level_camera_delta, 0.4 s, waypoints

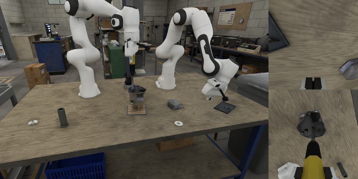R -14 202 915, 1 100 0, -21 0 -98, 30. L 523 487 952, -31 94 13, -88 -23 -41, 3. Camera 1325, 0 40 92, 100 1 0

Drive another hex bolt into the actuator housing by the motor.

R499506499500500500470 L408472490522480525497
